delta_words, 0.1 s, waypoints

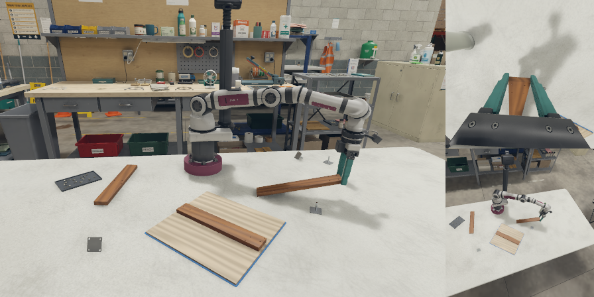R 426 427 837, -4 100 1, -12 0 -99, 47. Camera 1278, 1 36 93, 100 -2 0

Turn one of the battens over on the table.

R right 14 down 56 near 1 tipright 2 close 10
